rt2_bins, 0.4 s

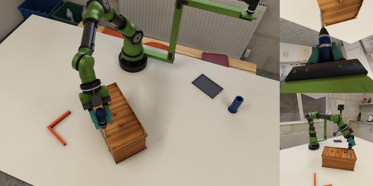R 563 120 300, 44 44 -79, -71 71 0, 38. Camera 871 370 1014, -54 -20 -82, -36 93 1

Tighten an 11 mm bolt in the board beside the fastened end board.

0 129 128 127 128 128 128 178
